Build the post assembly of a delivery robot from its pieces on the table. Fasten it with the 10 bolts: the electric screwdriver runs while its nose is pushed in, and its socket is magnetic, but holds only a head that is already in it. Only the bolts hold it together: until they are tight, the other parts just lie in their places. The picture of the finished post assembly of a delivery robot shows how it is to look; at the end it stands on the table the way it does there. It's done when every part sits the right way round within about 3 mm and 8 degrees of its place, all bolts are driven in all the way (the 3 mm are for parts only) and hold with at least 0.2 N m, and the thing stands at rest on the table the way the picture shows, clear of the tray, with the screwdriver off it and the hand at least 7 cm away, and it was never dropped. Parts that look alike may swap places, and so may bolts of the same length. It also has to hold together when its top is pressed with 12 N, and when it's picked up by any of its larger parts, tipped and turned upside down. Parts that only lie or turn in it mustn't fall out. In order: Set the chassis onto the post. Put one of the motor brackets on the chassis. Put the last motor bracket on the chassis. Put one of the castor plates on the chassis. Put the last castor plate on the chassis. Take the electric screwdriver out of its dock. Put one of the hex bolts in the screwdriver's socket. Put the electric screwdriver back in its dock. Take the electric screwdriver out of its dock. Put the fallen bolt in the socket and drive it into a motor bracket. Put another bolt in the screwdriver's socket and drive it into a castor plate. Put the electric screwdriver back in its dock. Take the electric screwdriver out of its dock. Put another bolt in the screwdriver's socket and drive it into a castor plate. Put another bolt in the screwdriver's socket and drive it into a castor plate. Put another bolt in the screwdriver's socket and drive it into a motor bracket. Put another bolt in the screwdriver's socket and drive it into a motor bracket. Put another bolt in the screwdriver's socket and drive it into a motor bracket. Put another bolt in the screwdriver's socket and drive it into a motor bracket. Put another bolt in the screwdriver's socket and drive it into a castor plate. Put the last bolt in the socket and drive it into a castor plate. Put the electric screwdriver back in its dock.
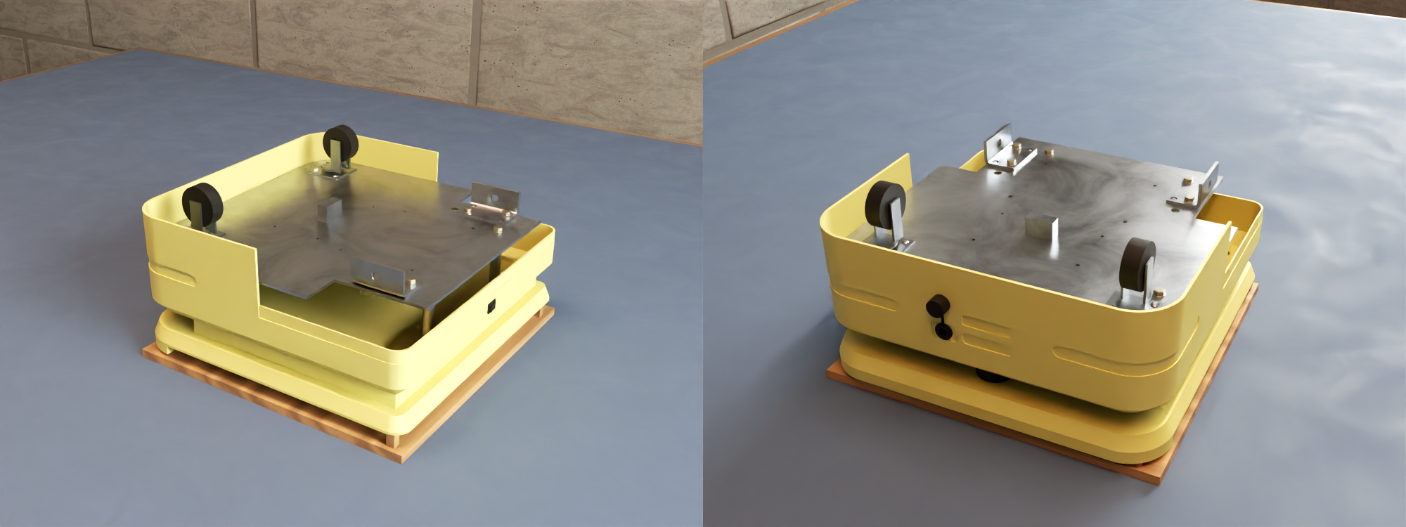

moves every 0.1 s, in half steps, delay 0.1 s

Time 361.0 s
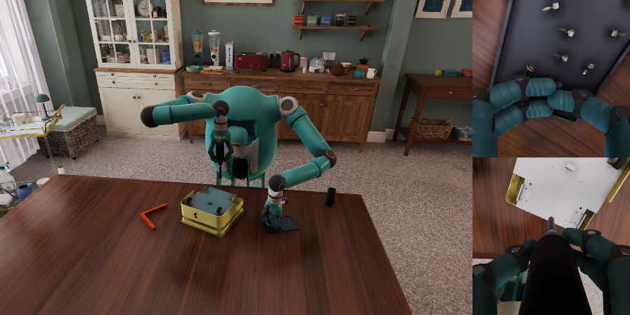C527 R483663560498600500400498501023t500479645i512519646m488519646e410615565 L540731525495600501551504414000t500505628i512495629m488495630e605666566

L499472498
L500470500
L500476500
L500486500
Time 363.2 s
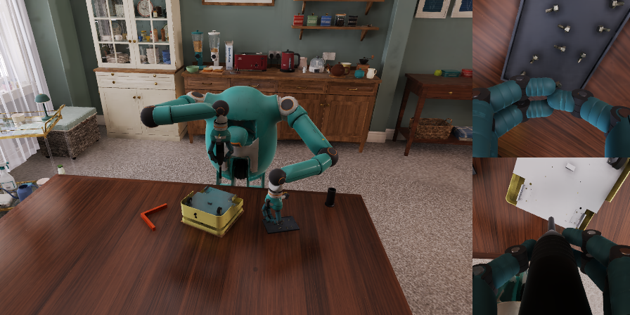C527 R483663560498600500400498501023t500479645i512519646m488519646e410615565 L540724525495600501551504414000t500505628i512495630m488495630e606663565

R508498498 L500474500500502500500
R518498500 L494460496495510504500
R527498500 L487452495491522509500
R536498501 L480462494485536514500
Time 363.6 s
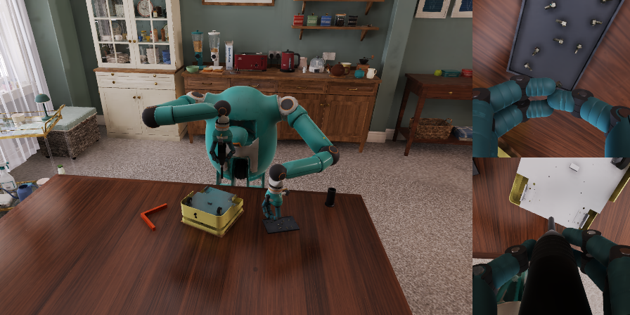C527 R486663560498600500400498501023t500479645i512519646m488519646e412615564 L539717524493600499546503411000t500505628i512495630m488495630e607661564

R540500501 L473480495480548518500
R545500501 L469488500477552522500
R548500499 L469484500475552521500
R551498500 L472482502472552520500
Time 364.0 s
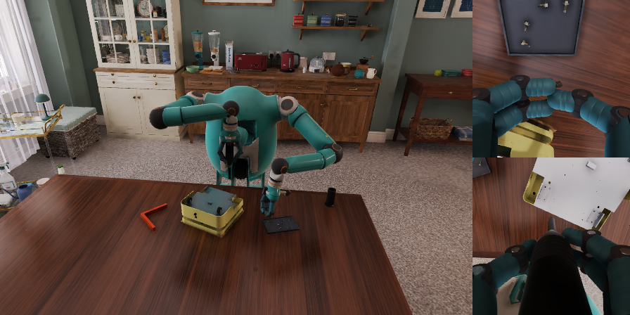C527 R495663560498600500400498501023t500479645i512519646m488519646e421615560 L533712523476597489513492401000t500505628i512495630m488495630e611659566

R549498501499500498500 L474484506472552520500
R547498502 L477490511469552519500
R547500502 L478496515468550520500
R547500502 L481500520468548520500
